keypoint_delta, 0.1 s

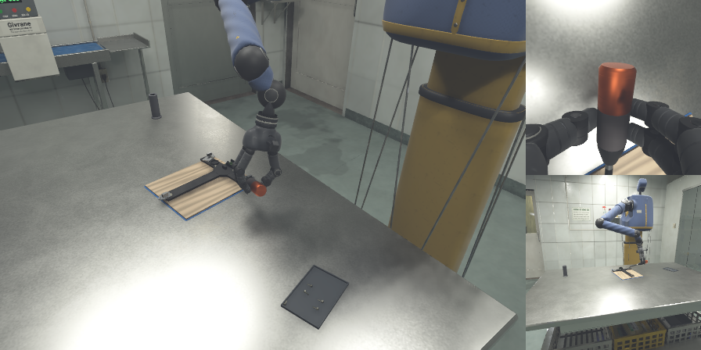R -26 575 844, -19 95 -24, -92 -26 -29, 26, tips 0 -26 176, 15 22 177, -15 23 177. Base. Camera 669, 0 54 84, 100 0 0

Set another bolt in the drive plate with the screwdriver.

R510511452501501530528514532t500519493i500486496m500485494 B500500500
